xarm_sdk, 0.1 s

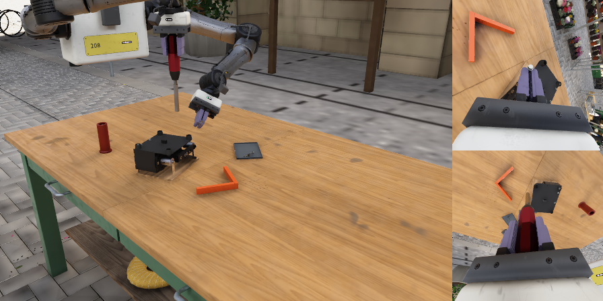R 589 0 1180, 0 0 -100, -68 -74 1, 30. L 537 105 929, 48 -64 -60, -41 -77 49, 3. Base. Camera 1633 -539 1363, -76 52 -39, 57 82 -2
right.set_servo_cartesian([588.7, 0.0, 1180.3, 179.7, 0.1, -42.5])
right.set_gripper_position(272)
left.set_servo_cartesian([537.4, 104.6, 928.8, 140.8, -38.9, -0.7])
left.set_gripper_position(26)
base.move(0.0, 0.0, 0.0)

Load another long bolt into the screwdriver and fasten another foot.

right.set_servo_cartesian([588.9, -0.1, 1181.5, 179.7, 0.1, -42.5])
right.set_gripper_position(4)
left.set_servo_cartesian([551.0, 65.2, 939.4, 152.7, -55.6, -19.6])
left.set_gripper_position(0)
base.move(0.1, -0.2, 0.0)
